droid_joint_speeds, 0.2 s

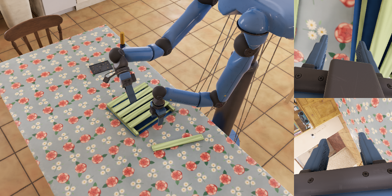R joints -24 53 61 54 -92 -141, 609 225 407, -14 83 -55, -9 -56 -82, 58. L joints -14 3 102 0 -105 29, 443 123 84, 0 -1 -100, 25 -97 1, 58. Torso joints 717. Base. Camera 819 1112 1414, -20 -64 -74, -96 27 2

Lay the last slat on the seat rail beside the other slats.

[0.00, 0.00, -0.01, 0.00, 0.00, 0.00, 0.38, 0.55, -0.23, 0.22, -0.01, 0.00, -0.98, 0.38, 0.000, 0.000, 0.000, 0.00]
